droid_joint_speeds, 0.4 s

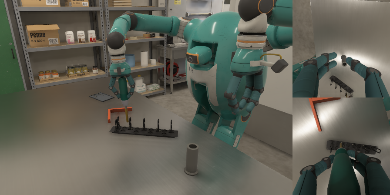R joints 104 43 -92 81 -73 75 86, 513 -78 934, -7 6 -100, -86 50 8, 26, tips 0 -22 145, 12 22 146, -12 20 146. L joints 69 93 -47 100 -79 97 26, 425 433 1040, 0 0 -100, 100 0 0, 22, tips 0 20 145, 12 -19 147, -12 -18 146. Torso joints 473. Base. Camera 883 732 1259, -48 -80 -36, -85 52 -2

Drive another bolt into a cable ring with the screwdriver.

[-0.04, -0.01, -0.02, 0.02, -0.03, -0.04, 0.02, 0.91, 0.000, 0.000, 0.000, 0.000, 0.000, 0.000, 0.000, 0.000, 0.000, 0.00, 0.00, 0.00, 0.00, 0.00, 0.00, 0.00, 0.83, 0.000, 0.000, 0.000, 0.000, 0.000, 0.000, 0.000, 0.000, 0.000, 0.000, 0.000, 0.000, 0.000]
